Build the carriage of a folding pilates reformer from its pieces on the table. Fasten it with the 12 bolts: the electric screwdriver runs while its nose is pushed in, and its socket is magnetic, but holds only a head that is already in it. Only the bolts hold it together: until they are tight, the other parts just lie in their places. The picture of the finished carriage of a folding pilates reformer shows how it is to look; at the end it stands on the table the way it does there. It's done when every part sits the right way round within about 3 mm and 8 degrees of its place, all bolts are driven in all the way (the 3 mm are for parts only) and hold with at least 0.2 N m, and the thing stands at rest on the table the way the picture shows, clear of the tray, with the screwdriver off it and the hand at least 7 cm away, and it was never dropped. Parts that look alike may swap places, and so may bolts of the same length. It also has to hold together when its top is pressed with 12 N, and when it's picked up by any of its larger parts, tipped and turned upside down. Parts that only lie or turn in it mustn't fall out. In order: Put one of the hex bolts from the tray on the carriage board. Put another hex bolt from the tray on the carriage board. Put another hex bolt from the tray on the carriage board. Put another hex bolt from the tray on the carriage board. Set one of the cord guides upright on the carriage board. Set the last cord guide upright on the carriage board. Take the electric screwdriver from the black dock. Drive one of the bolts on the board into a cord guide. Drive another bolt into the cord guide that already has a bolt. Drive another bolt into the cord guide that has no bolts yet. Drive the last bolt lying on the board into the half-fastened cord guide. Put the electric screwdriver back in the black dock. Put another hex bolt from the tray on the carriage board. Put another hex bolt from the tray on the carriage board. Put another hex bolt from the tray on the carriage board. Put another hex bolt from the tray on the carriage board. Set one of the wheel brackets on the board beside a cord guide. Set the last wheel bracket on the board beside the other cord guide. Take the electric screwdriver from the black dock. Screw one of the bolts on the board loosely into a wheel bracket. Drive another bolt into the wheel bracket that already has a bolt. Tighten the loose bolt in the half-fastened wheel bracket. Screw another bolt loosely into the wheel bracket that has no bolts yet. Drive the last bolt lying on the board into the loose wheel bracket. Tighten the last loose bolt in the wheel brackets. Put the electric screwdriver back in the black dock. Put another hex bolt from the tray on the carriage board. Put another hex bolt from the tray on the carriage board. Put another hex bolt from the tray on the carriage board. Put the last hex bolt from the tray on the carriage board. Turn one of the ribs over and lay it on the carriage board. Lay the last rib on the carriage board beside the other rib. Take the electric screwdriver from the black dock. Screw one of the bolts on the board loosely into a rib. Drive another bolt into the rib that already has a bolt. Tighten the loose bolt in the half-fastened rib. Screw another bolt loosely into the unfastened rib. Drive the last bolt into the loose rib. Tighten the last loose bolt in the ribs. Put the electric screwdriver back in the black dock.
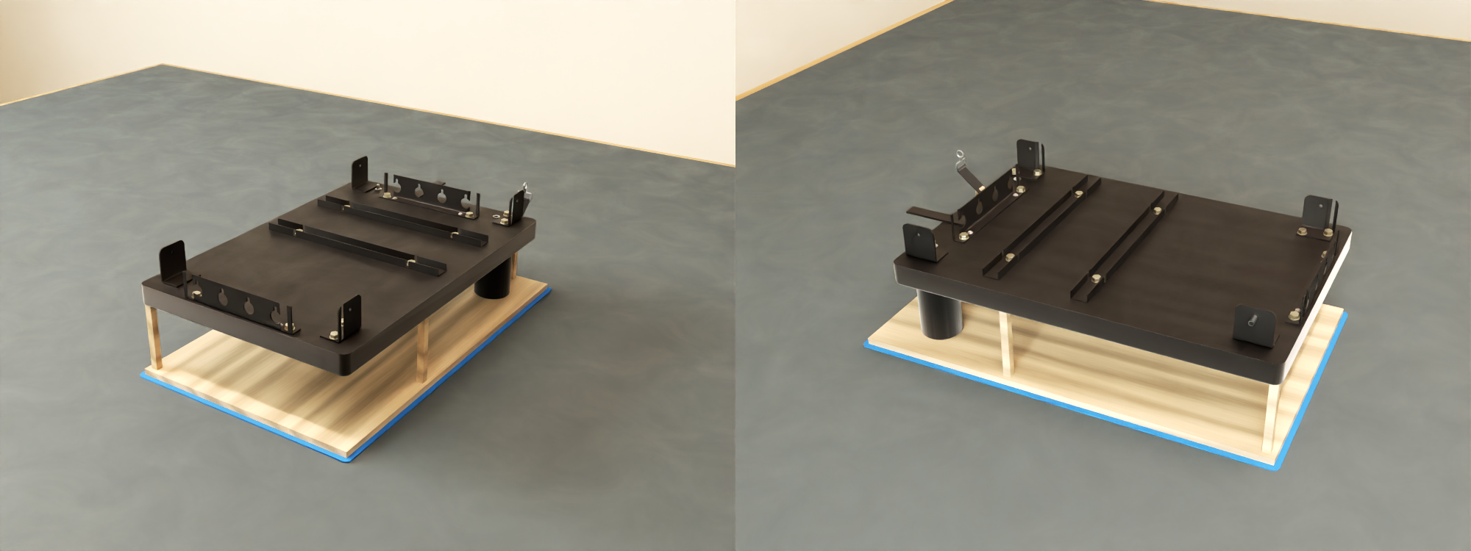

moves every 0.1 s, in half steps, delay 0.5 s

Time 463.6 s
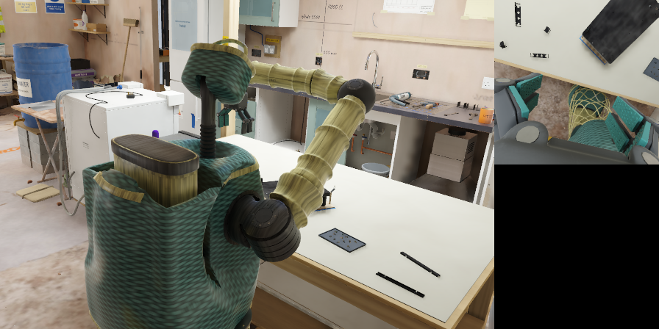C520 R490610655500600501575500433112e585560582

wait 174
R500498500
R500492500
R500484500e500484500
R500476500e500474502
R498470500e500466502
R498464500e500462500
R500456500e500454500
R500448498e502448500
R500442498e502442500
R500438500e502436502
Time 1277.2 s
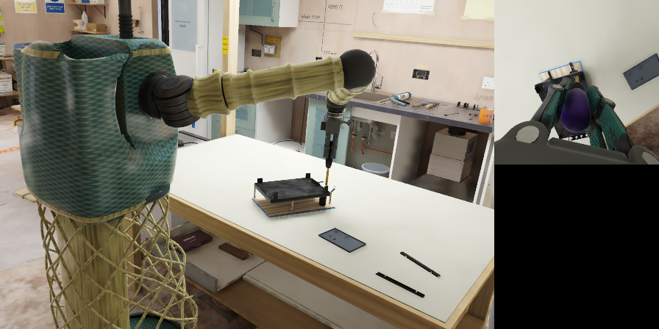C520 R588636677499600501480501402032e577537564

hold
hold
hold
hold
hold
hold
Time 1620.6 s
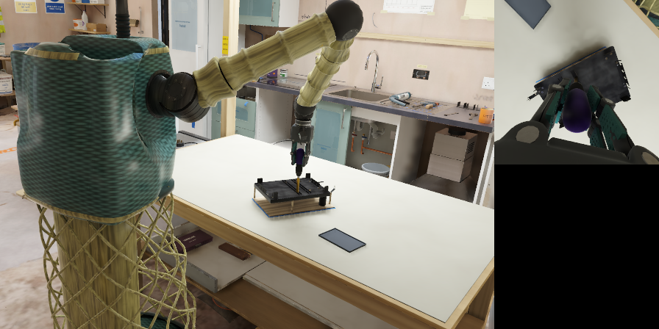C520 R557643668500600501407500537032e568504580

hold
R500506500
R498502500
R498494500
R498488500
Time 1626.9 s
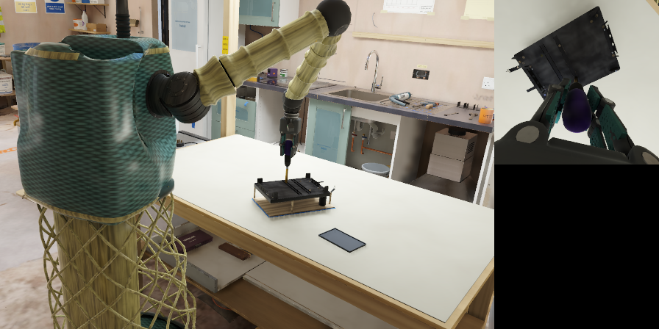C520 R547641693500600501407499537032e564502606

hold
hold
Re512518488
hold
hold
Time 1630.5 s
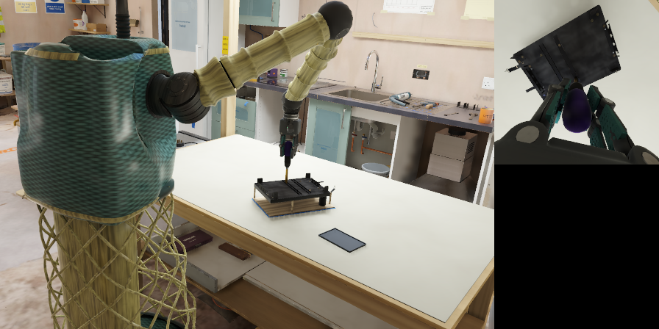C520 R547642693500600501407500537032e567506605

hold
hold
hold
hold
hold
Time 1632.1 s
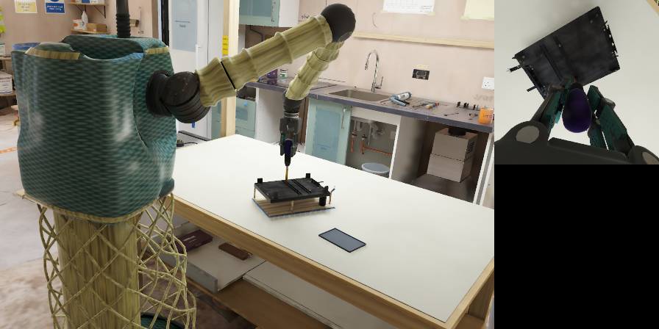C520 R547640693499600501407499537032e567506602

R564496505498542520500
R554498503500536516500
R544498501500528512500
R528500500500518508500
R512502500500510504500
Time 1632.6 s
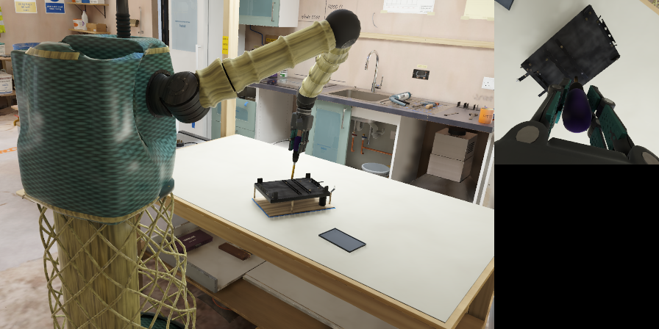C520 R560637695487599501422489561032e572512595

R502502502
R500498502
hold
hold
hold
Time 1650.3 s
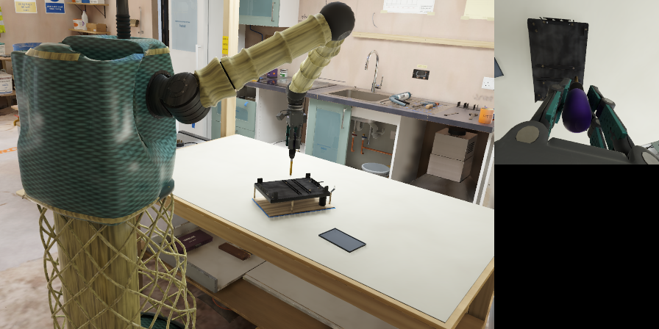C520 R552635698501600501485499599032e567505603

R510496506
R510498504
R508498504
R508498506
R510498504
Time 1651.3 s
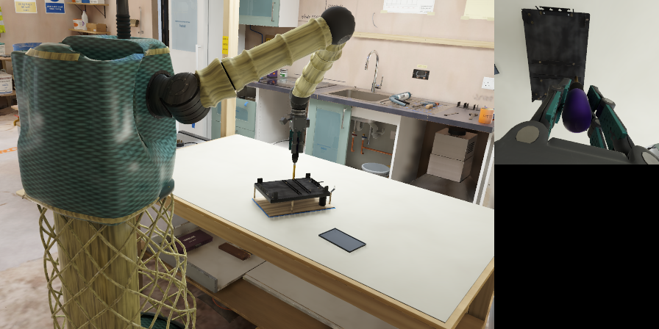C520 R556639700501600501485499599032e568508605

R502498502
R502496502
R504496502
hold
R502498500
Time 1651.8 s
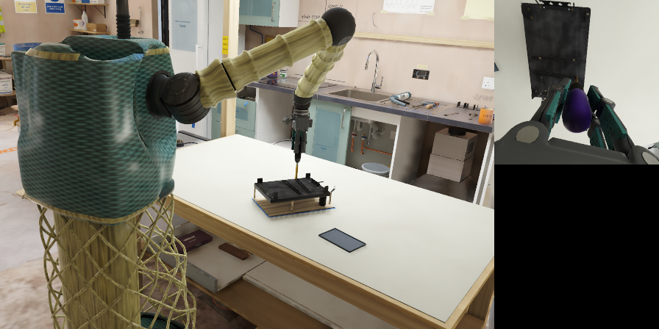C520 R559639701501600501486499599032e568509605

hold
hold
R498496502
hold
hold
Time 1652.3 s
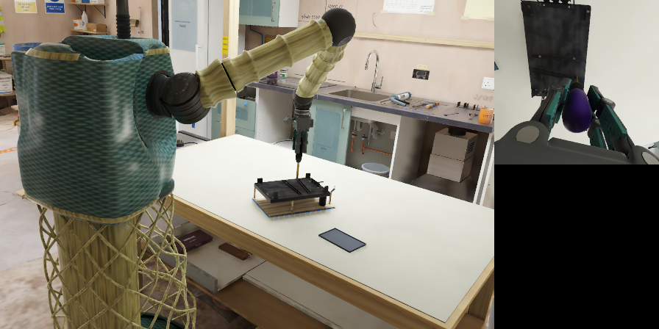C520 R560639701501600501486499599032e568509605

hold
hold
hold
hold
hold
hold
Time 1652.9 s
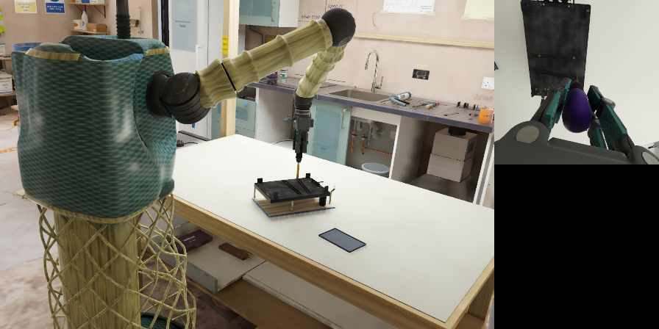C520 R560639701501600501486499599032e568509605

hold
R498494500
R498492498
R500490496
R506490494
R510494492
R510500492
R506504494
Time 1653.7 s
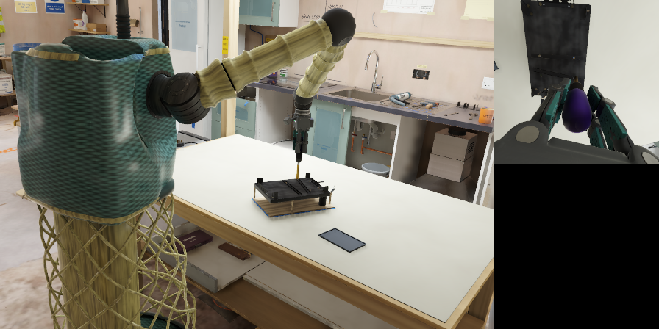C520 R560639701501600501486499599032e568509605

R502506496
R500504498
hold
hold
hold
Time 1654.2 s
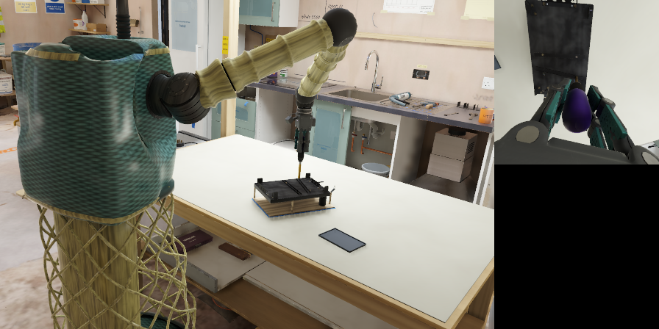C520 R562638700501600501486499599032e569510602

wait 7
R498498500
R496498500
R496500500
hold
R498500500
hold
R500500500
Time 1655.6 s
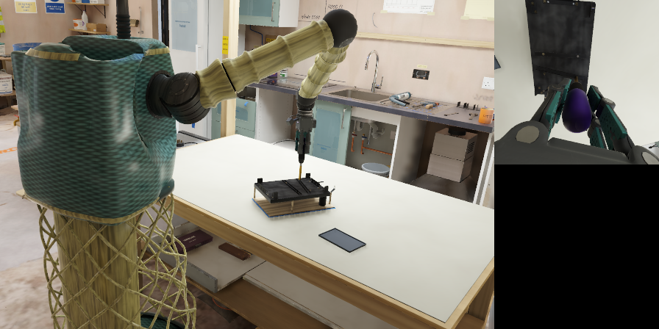C520 R562639699501600501486499599032e569510602

hold
hold
R500498500
R498500502
R496500502
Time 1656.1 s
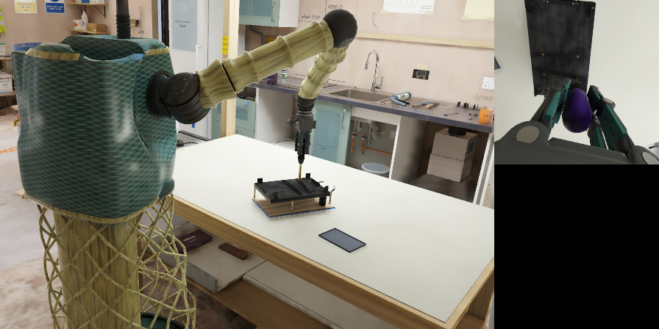C520 R562640699501600501486499599032e569510603

R496500502
R496500498
hold
hold
R500500500
hold
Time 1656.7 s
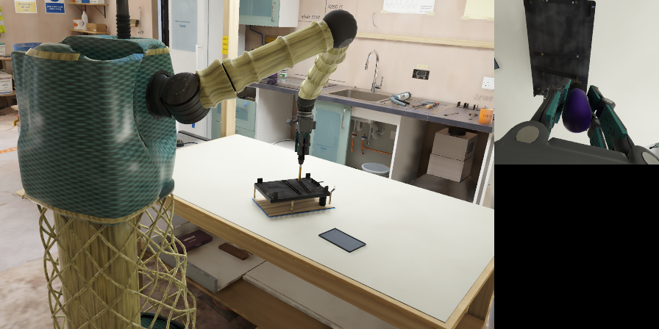C520 R562641700501600501486499599032e569510603

hold
hold
hold
hold
hold
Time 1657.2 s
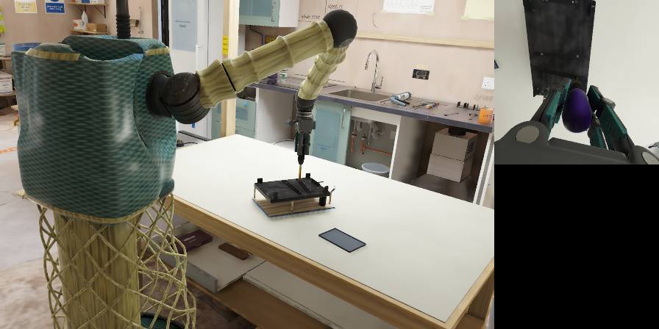C520 R562641699501600501486499599032e569511603

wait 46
R502498498
R504500498
R502500502
R500500504
R496500504
hold
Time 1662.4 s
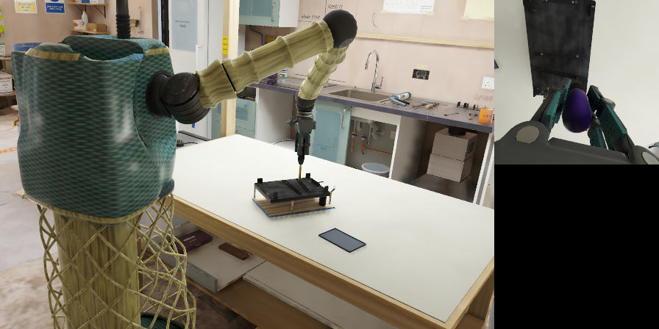C520 R562641699501600501485499599032e569511603

R496498500
R496498498
R498500496
hold
R500500498
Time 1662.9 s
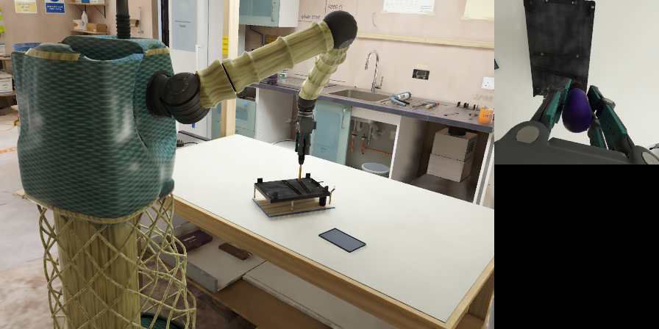C520 R562641700501600500486500599032e569511604

hold
R502500500
hold
R500500500
R498500500
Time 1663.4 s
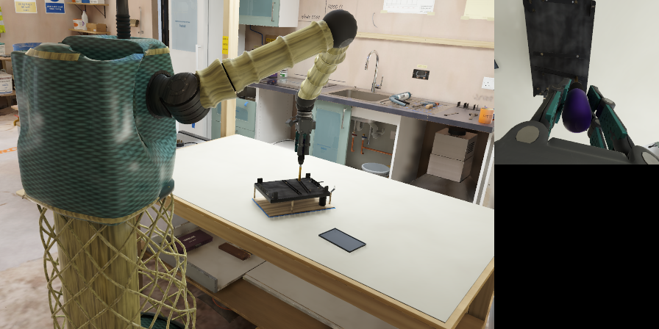C520 R562641699502600502486499599032e569510603

hold
hold
hold
hold
R498498500
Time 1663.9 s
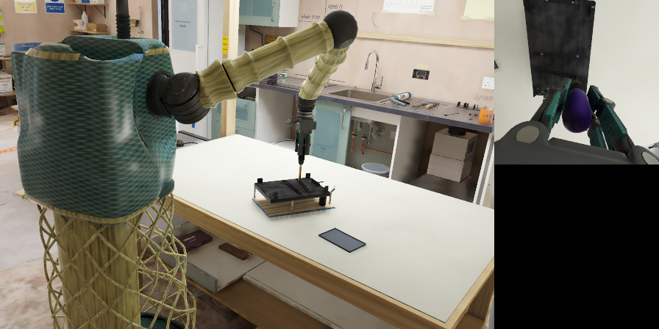C520 R562641699501600501486499599032e569511603

hold
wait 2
Re496492510
hold
hold
R498502500
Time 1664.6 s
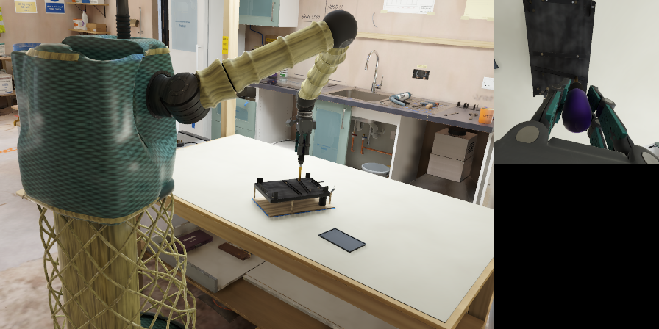C520 R562641699501600501486499599032e569511603

R500508500
R500512500
R500512498
R500510498
hold
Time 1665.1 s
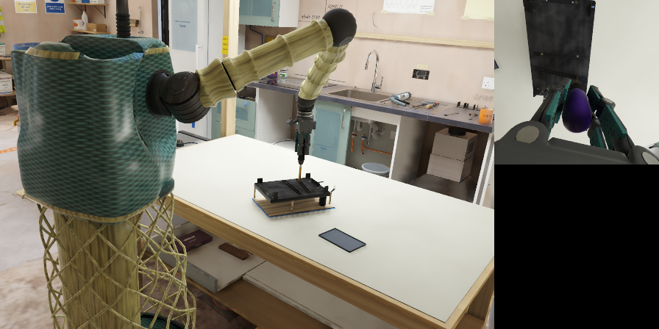C520 R562641699501600501486499599032e569509604

hold
hold
hold
hold
hold
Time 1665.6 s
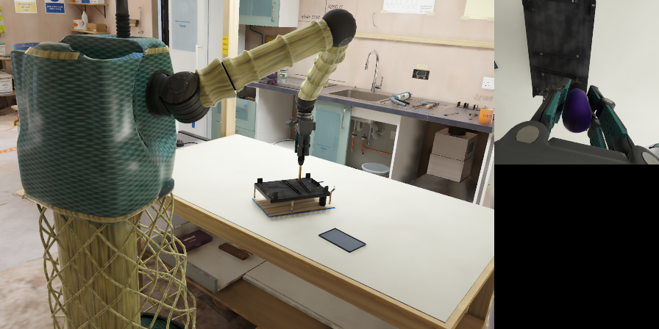C520 R562642699501600501485499599032e569510604

R500504498
R500500500
R500496500
R500496500
hold
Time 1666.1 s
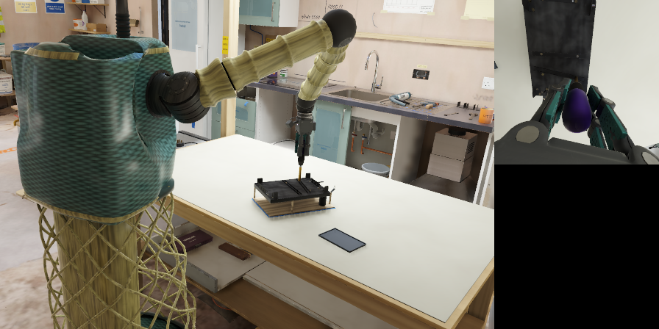C520 R562642699501600501485499599032e569510604

hold
hold
hold
hold
hold
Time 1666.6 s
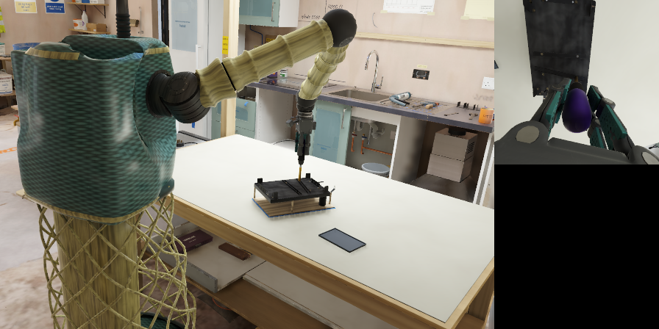C520 R562641699501600501485499599032e569510604

hold
hold
hold
hold
hold
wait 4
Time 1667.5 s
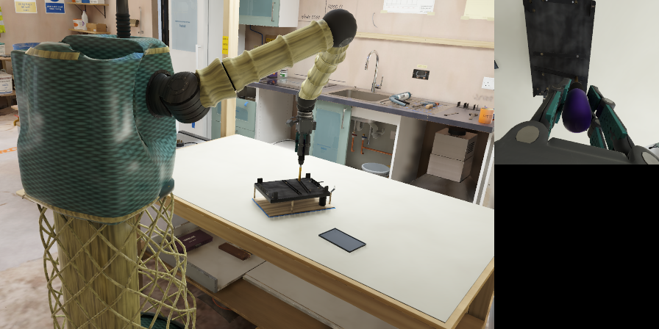C520 R562641699501600501486499599032e569510604

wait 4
R498498500
R498496500
R498494500
R498490500
R498484498
R498480496498498498500
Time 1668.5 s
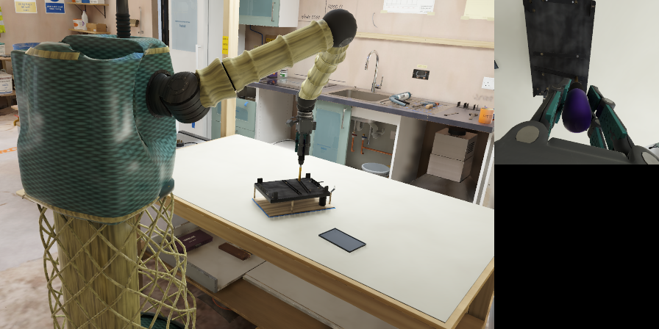C520 R562641699501600501486499599032e569510604

R496482492498494498500
R496486480500488494500
R496488462500480490500
R493490442500470486500
R491494428498462484500
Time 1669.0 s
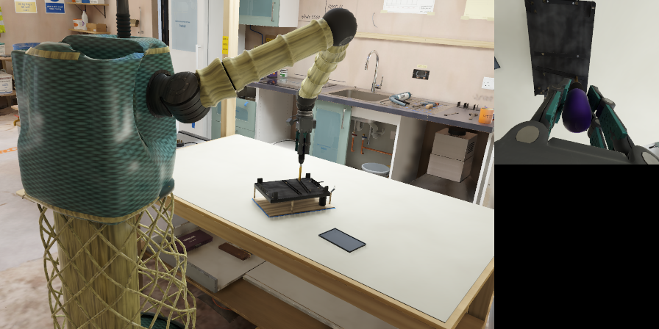C520 R562639699502600500485500599032e569508603

R491496420498460482500
R491498420500460482500
R491502432500466484500
R493504448500476488500
R496504468500486492500
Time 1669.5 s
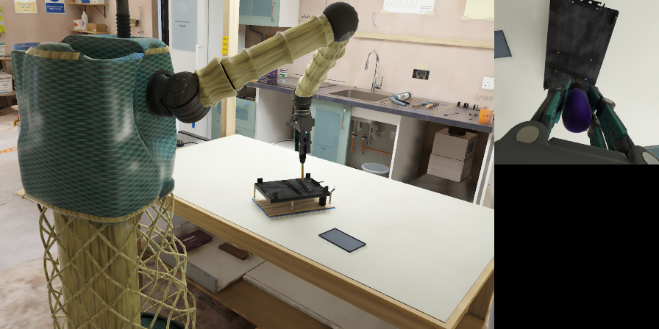C520 R561636687512599502463503593032e568504593

R496504484500492496500
R498502494
hold
hold
hold
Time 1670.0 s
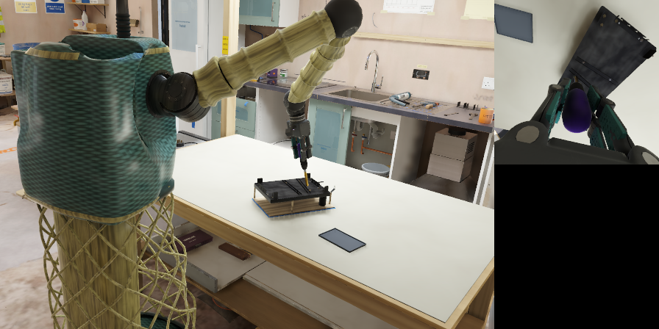C520 R559637671523597508439508579032e567501579

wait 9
R504500504
R508504508
R512508510
R512510510
R508508506
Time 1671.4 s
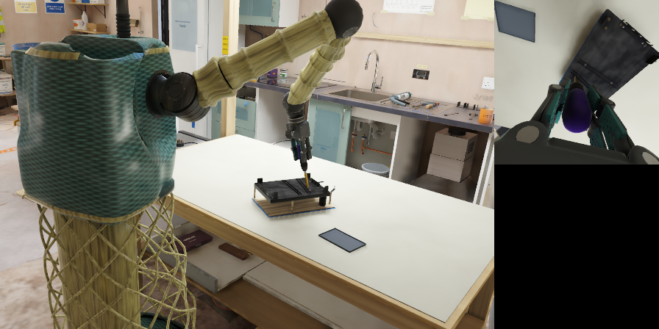C520 R559638670524597508438509578032e567501578

R502504502
hold
hold
R498498500
hold
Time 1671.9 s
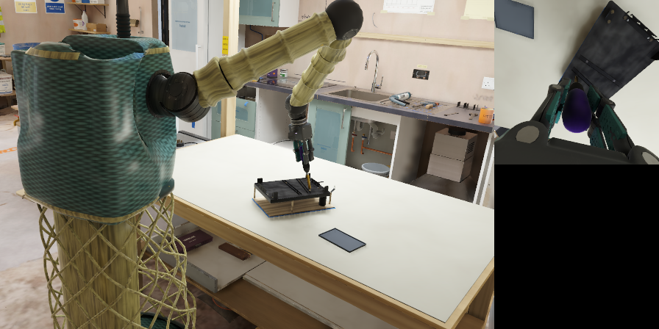C520 R562641672524597507438509578032e568503581

hold
hold
hold
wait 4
R498498500
R498500498498500498500
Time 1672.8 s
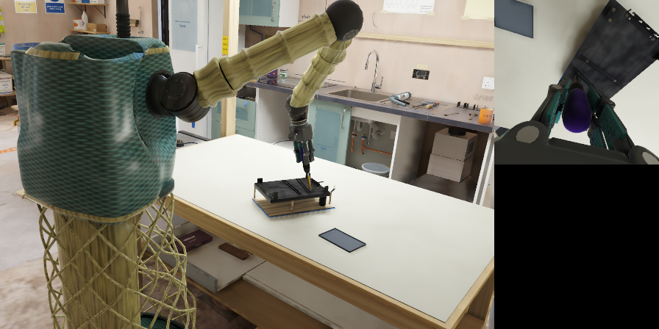C520 R562641672524597508438509578032e568503581

R498502498
R498502500
hold
R500502500500502500500
R500500500502508502500
R498502500504514500500
R488504496506520494500
R478506494510524484500
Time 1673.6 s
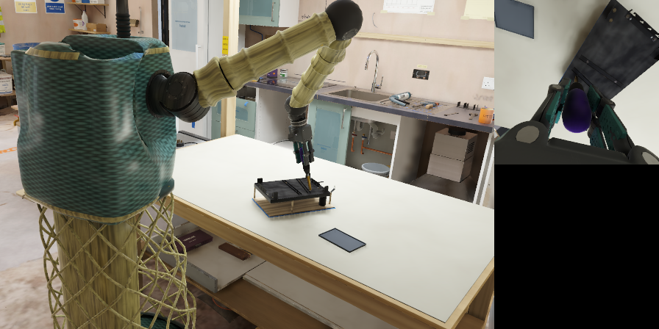C520 R562642672524597507438510578032e568503582

R472508492512526480500
R472510494512526480500
R474512494516526482500
R476512496516524488500
R486508496506506492500
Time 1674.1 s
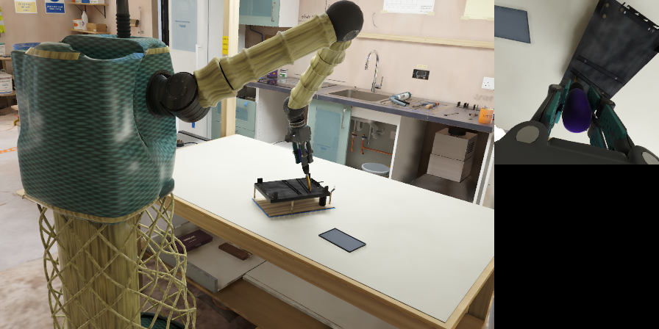C520 R560643671530595509451507587032e568504584

R494504498492482494500
R498500500484470498500
R498500500482468498500
R498500500482466496500
R498500500482466496500
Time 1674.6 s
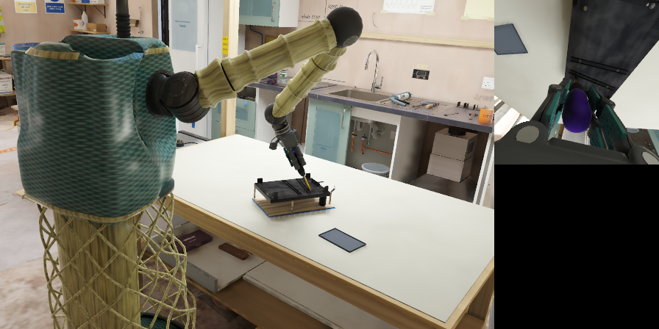C520 R554645670547587512469503595032e570509591

R500500500482468498500
R500500500482468498500
R500500500482466498500
R498500500482466496500
R498500500482468496500
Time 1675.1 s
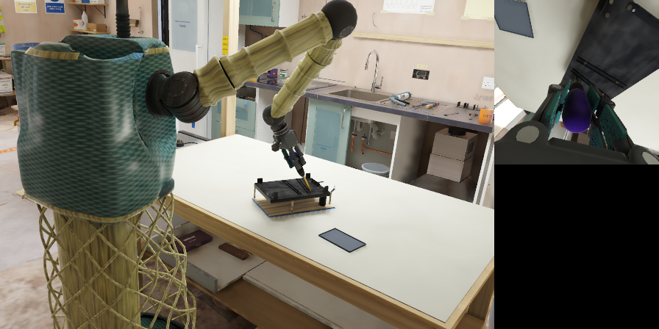C520 R554646670547587513443519580032e566502598

R500500502484470498500
R500500502494490500500
R500500500508514504500
R502500500516528506500
R504500500516532506500
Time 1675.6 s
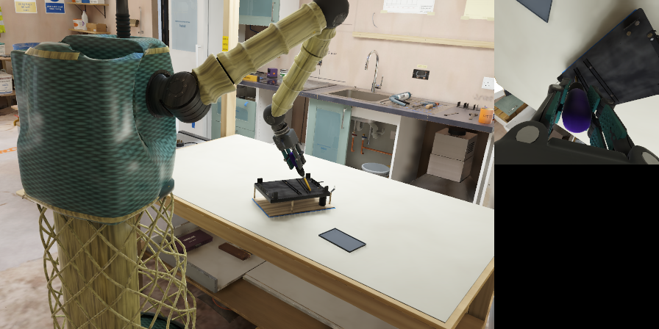C520 R554646670546588513422533553032e560494605

R502498502516534508500
R504496502514534508500
R512494502512530514500
R520490504510530518500
R522490504508528520500
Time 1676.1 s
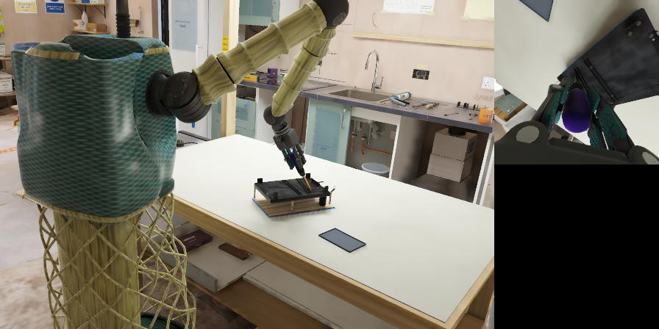C520 R554645670546588513428528563032e562497602

R522492506504522518500
R522494506496508516500
R522494506492492516500
R522494506490484516500
R522494506490480514500
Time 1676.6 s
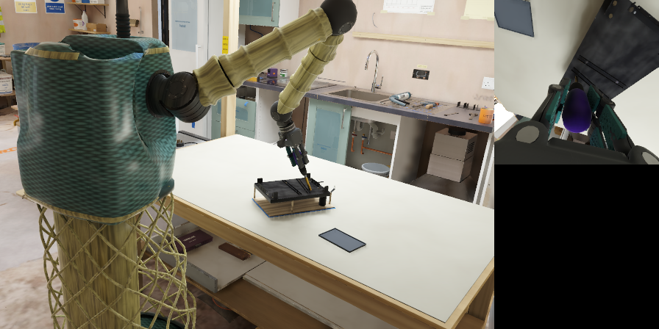C520 R558644671536593511447511584032e566501590

R514498504492484508500
hold
hold
hold
Re512524482
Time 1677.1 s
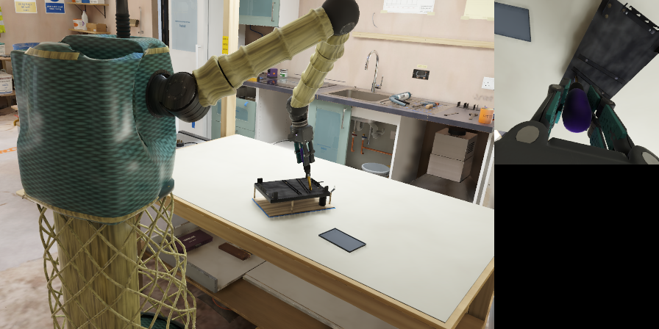C520 R564642672520598507441507580032e566500585

hold
R502500498500500500500
hold
R498500500
R498498500
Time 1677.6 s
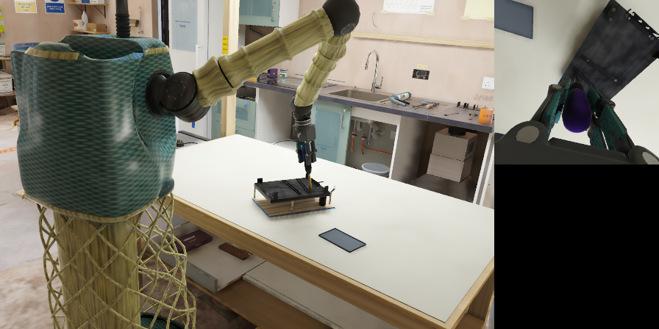C520 R565642673519598506438508578032e567503583

hold
R500494500
R500488502
R500484502
R498482500
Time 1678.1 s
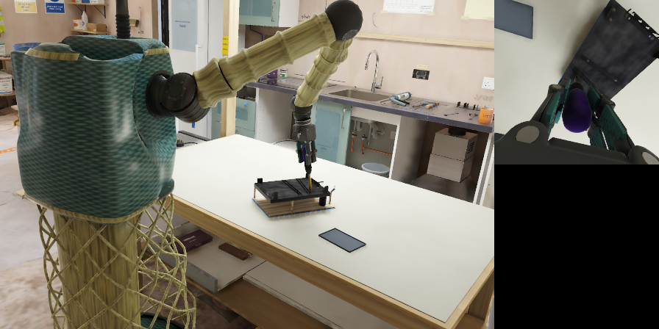C520 R565642673519598506438507578032e568503582

R500482498498500504500
R506482500496500510500
R514482502496500514500
R518484500496500518500
R518486500496500520500
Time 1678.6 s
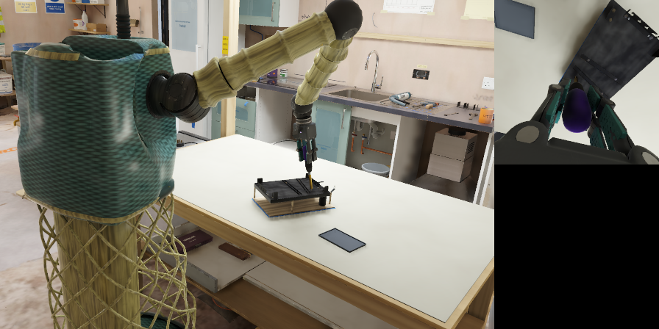C520 R565639673519598506438508578032e567502580

R512492500496500514500
R506496502498500508500
hold
hold
hold
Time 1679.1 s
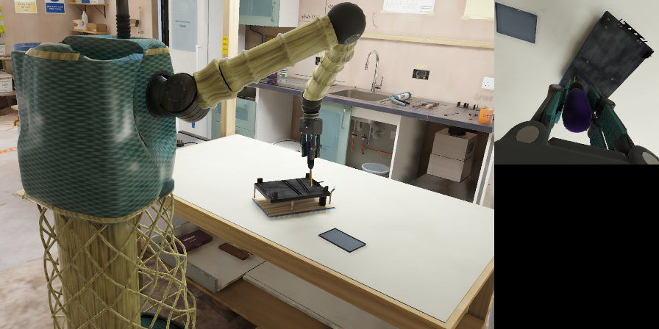C520 R569635672504600502438501578032e569507573

hold
hold
hold
hold
hold
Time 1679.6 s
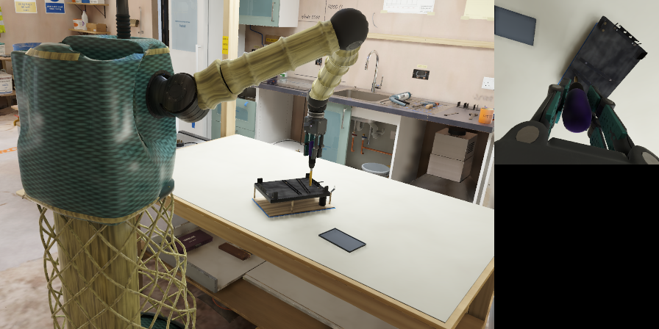C520 R570635673501600501438500578032e570509573

hold
hold
hold
hold
hold
hold
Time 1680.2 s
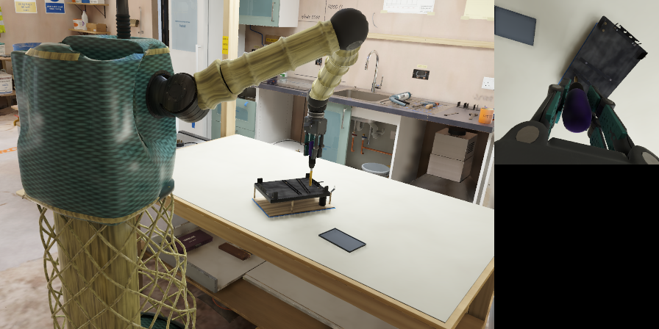C520 R570635673501600501438500578032e570509573

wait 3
R492496496
R484494494
R476492492
R470494490
R474496492
R482498494
R492500496498500502500
